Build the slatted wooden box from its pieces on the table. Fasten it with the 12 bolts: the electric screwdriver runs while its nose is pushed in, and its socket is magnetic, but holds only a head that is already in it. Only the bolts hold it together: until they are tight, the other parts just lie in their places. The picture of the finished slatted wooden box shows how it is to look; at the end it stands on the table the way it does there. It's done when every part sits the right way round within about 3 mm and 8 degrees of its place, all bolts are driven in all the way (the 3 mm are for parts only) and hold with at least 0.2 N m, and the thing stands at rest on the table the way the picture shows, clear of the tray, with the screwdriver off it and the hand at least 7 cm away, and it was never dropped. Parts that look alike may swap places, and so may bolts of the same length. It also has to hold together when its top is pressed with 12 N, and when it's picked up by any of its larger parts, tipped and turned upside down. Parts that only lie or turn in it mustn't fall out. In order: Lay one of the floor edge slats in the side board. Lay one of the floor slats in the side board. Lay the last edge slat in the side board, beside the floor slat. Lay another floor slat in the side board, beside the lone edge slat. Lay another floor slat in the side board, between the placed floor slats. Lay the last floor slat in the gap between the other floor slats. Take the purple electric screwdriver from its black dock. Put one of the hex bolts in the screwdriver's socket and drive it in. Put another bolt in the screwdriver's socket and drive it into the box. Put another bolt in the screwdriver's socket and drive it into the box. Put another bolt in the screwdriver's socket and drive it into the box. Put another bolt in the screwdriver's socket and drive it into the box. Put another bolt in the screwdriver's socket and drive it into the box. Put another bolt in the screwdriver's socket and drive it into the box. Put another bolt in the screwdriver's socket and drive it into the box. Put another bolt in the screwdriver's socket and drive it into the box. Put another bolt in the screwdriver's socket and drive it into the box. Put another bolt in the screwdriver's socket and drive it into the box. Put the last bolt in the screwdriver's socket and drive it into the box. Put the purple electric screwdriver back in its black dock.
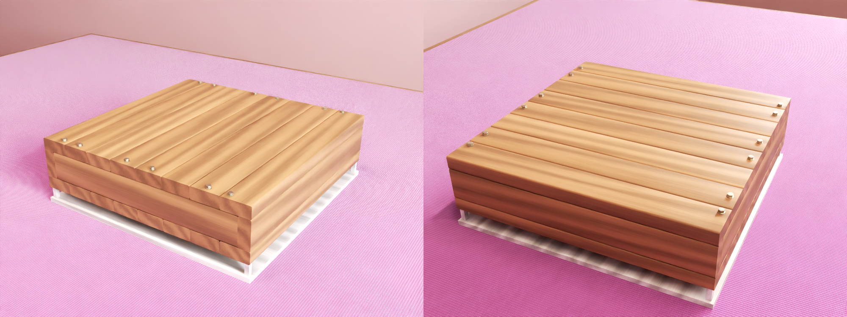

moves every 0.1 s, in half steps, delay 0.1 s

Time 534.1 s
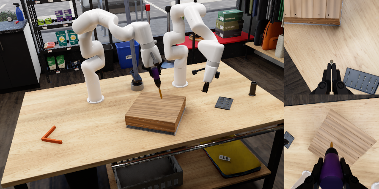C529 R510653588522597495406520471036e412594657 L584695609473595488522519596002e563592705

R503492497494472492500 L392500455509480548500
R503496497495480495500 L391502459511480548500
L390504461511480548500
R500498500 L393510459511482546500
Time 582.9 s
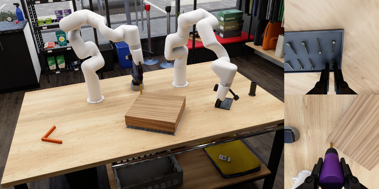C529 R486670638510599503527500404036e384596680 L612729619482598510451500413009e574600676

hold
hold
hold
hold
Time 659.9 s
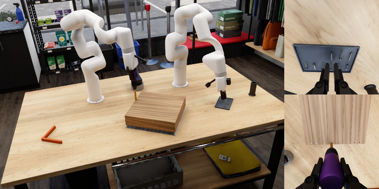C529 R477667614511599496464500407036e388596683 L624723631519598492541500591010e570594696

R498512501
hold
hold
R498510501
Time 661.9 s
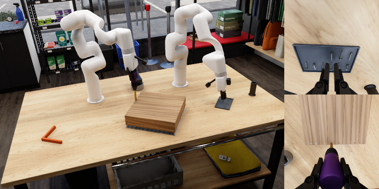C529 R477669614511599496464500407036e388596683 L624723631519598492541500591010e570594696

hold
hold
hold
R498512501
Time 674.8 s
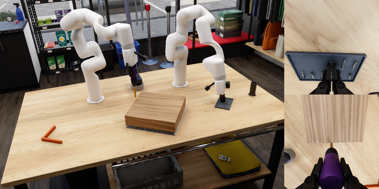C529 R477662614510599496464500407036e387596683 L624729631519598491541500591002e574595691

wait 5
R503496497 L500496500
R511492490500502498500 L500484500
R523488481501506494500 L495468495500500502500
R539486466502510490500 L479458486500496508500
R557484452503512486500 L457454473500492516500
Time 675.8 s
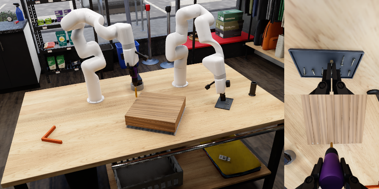C529 R479661612512599496462501407036e389595681 L624726631518598491541501591002e572594694

R572480443504514484500 L432464457500488527500
R579474439504516484500 L414474448499486537500
R584470434504516483500 L402478445498484541500
R582470434504516483500 L402474447498484541500
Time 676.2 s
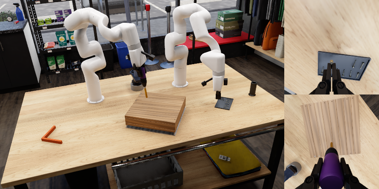C529 R493657601521598498454508412036e399593671 L611719624502600491533508594002e567593697

R570476441504514484500 L397474452501484539500
R557482452503512486500 L396472456500484541500
R540488464502508490500 L393472459502484542500
R524492477501506494500 L400474463504484542500
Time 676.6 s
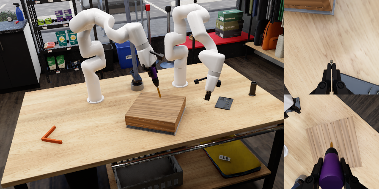C529 R508652589531595498446516417036e409593660 L589713613475596489518516597002e566593697

R511492488 L398472461504484542500
L399472459506484543500
L401470459506486541500
R500500502500500498500 L399470457508486541500
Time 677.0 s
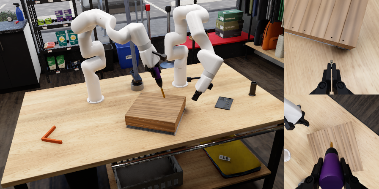C529 R511651586533594498444518419036e411593657 L569707605450586488502516599002e566594693

L398474454510486542500
R500498500 L400476453510488542500
L400478453510490542500
L409482459508490535500
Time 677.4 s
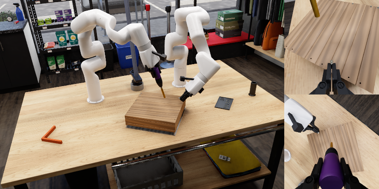C529 R511652586534594498444518419036e411593658 L547701596429569487490508599002e567596686

L427492472506492524500
L441502481504494516500
L455506489
L470508495
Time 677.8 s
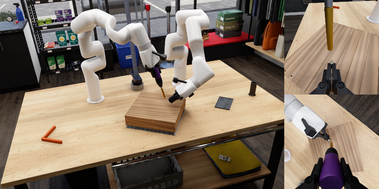C529 R511652586534594498444518419036e411593658 L531699589417555487484500599002e568598679

L486504497500500500500
hold
hold
hold
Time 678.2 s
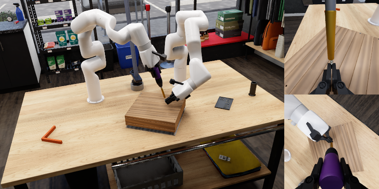C529 R511652586534594498444518419036e411593658 L527700588417554486484500599002e567599678

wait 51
L500498500
L500492500
L500488500
L500488498
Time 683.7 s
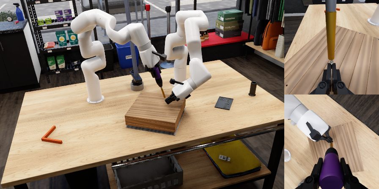C529 R511652586534594498444518419036e411593658 L527699588417554486484500599002e567598678

L498488500
L498490500
L498494500
L498496500
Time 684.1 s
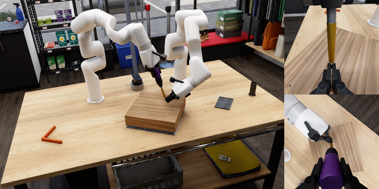C529 R511652586534594498444518419036e411593658 L527696588417554486484500599002e567598680

L500496500
hold
L500498500
L500498500
L500496500
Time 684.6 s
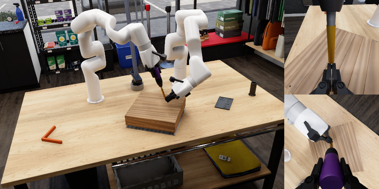C529 R511652586534594498444518419036e411593658 L527696588417554486484500599002e567598680

hold
L498496500
L498496500
hold
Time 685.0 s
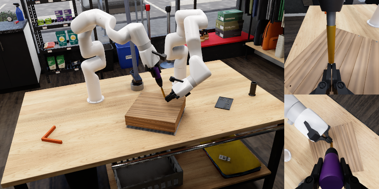C529 R511651586534594498444519419036e411593658 L527696588417554486483499599002e567597680

L500496500
hold
hold
hold
hold
hold
hold
hold
hold
hold
hold
L500496500500500502500
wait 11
L500498498
L500504498
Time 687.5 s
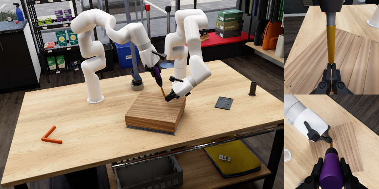C529 R511651586534594498444519419036e411593658 L527695588417554486484500599002e567597680

L502510500
L506516501
L508516502
L506514501
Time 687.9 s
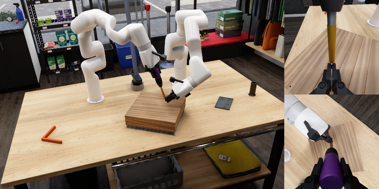C529 R511652586533594498444518419036e411593658 L527697588417554486484500599002e567598679

hold
hold
hold
hold
hold
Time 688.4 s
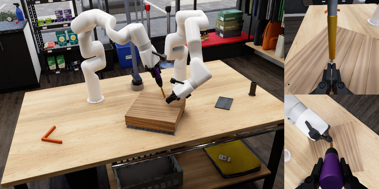C529 R511652586534594498444518419036e411593658 L528698588417554486484500599002e568598678

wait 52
L500498500
L498494500
L498490500
L498490501
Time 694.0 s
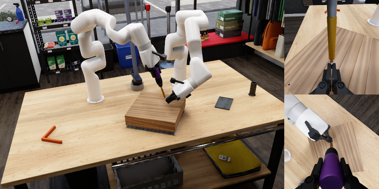C529 R511652586534594498444518419036e411593658 L527698588417554486484500599002e567598679

hold
L500498500
hold
hold
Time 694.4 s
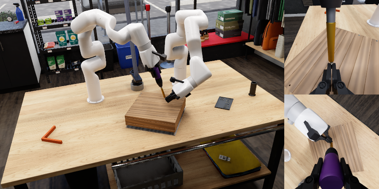C529 R511652586534594498444518419036e411593658 L527696588417554486484500599002e567598680

L500498500
hold
L500496500
hold
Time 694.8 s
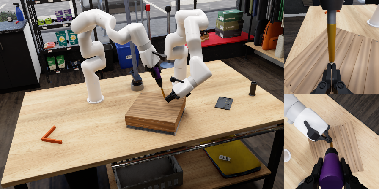C529 R511652586534594498444518419036e411593658 L527696588417554486484500599002e567598680

L498496500
hold
L498496501
hold
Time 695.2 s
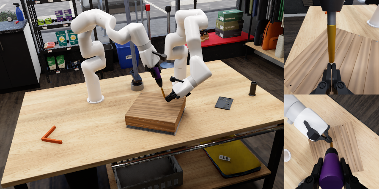C529 R511651586534594498444518419036e411593658 L527696588417554486484500599002e567598680

hold
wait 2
R500498500498500500500
hold
hold
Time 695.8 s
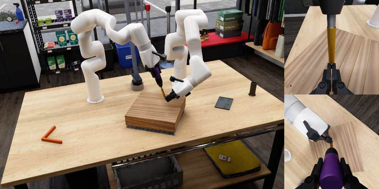C529 R511652586534594499445519419036e411593658 L527695588417554486483500599002e567597680

L500500500
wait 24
L500502500500500500514
L500502500500500500505
hold
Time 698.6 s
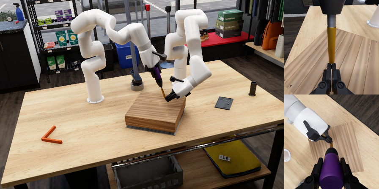C529 R511652586534594498445518419036e411593658 L527696588417554486484500599003e567598680

hold
L506496501
L516494502
L532490504
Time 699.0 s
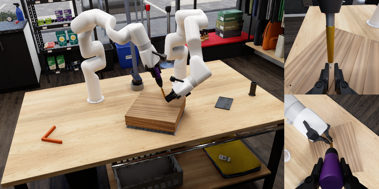C529 R511652586534594498445518419036e411593658 L528695589417554486484500599011e567598680

L543486509
L557488512497500495500
L570498517497504487500
R493498502500500502500 L581508522493508478500
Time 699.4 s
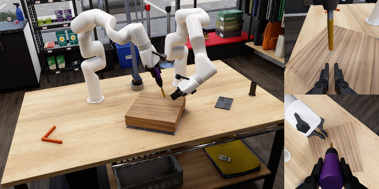C529 R511652586534594498445518419036e411593658 L536693590417555486483501599011e568597683

R481500510499500504500 L596514522491510469500
R464500520499500506500 L599522526489512462500
R447502530500500510500 L603526525490512458500
R431504537499500514500 L602528529490514458503
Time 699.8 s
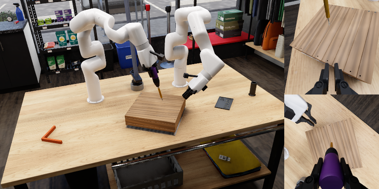C529 R506652589531595497444516419036e408593660 L557697596431572487492511599011e568595687

R417508543498500516500 L602528529492514459503
R410510548498502518500 L598526528494514459503
R403512550497502520500 L597524526494516457495
R408512547498500518500 L597524524494516457500
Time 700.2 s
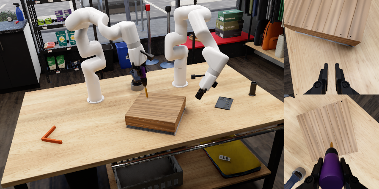C529 R489654598519598495442507419036e399593671 L578702602453587488506517598014e568594692

R416510541498500516500 L601520525494516457500
R440514526499500512500 L600522529497516460506
R470518513 L598522528499518461500
R488520505501500504500 L600526531500518459500
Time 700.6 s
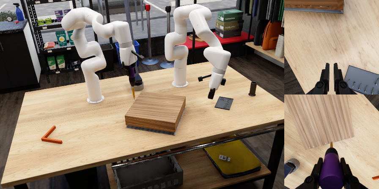C529 R474657605509599494442500419036e390595681 L598707607478597489523516596009e568594694

R498512501 L597526532500518459500
R502504500 L597528532502518459500
R500502498 L596528528502516459500
L579536522502514467500
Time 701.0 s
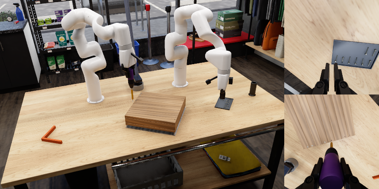C529 R473660606508599494442500419036e390595682 L616711613501600490537509592009e569594694

R500498500 L554544513502510476500
L527548509501506486500
L510540502
L502526500
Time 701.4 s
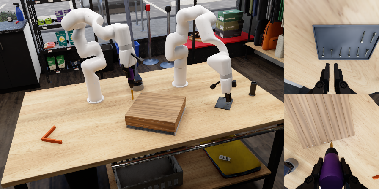C529 R473660605508599494442500419036e390595682 L628720616518598491545500589009e573596688

L498514500
hold
L500500500
hold
hold
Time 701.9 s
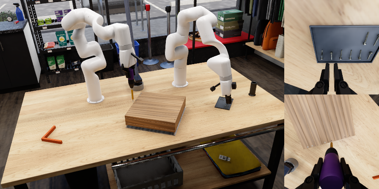C529 R473660605508599494442500419036e390595682 L629723616519598491545500589009e575597686

hold
hold
hold
hold
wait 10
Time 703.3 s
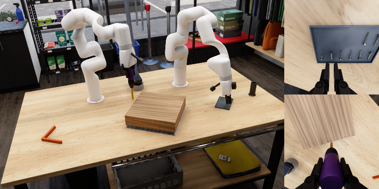C529 R473660605508599494442500419036e390595682 L628723616519598491545500589009e575597686

hold
hold
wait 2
R500500500
R504504499
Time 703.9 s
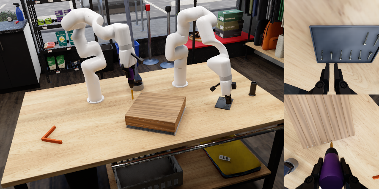C529 R473660605508599494442500419036e390595682 L628723616519598491545500589009e575597686

R507506498
R507506498
R503504497
hold
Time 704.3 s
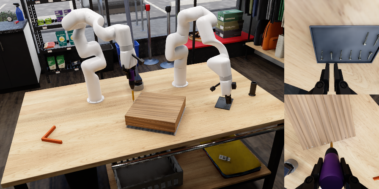C529 R475662605508599494442500419036e391595681 L628723616519598491545500589009e575597686

hold
R500498498
hold
hold
hold
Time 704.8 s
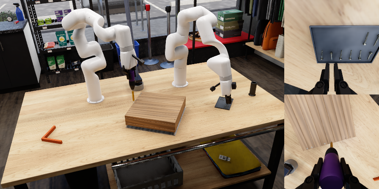C529 R475662605508599494442500419036e391595681 L628723616519598491545500589009e575597686

hold
hold
hold
hold
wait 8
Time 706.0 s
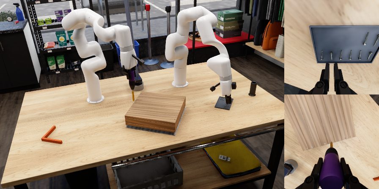C529 R475662605508599494442500419036e391595681 L629723616519598491545500589009e575597686

hold
hold
hold
hold
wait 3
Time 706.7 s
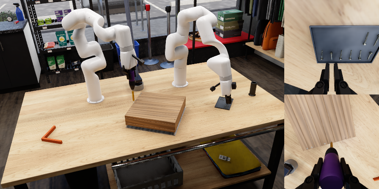C529 R475662605508599494442500419036e391595681 L629723616519598491545500589009e575597686

hold
R500504500
R500508500
R498512501
R500510500
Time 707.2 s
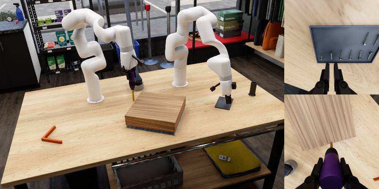C529 R475663605508599494442500419036e391595681 L628723616519598491545500589009e575597686

R500510500
R500510500
R500510500
R500512500
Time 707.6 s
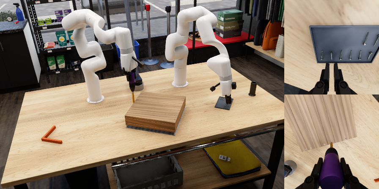C529 R475666605508599494442500419036e391595681 L628723616519598491545500589009e575597686

R500512500
R498512501
R498514501
R498512501
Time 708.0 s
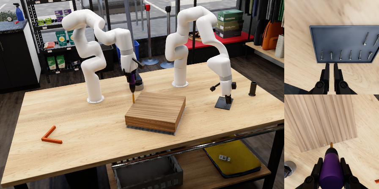C529 R475668605508599494442500419036e392595680 L628723616519598491545500589009e575597686

R498512501
hold
hold
hold
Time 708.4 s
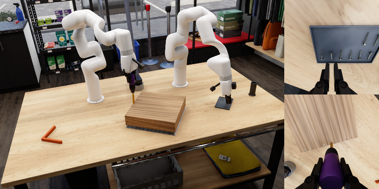C529 R475668605508599494442500419036e391595680 L628723616519598490545500589009e575597686

R498510501
hold
hold
R498510501
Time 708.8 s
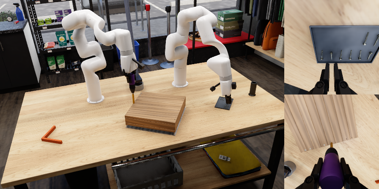C529 R474668605508599494442500419036e391595681 L628723616519598490545500589009e575597686

R498512501
hold
hold
hold
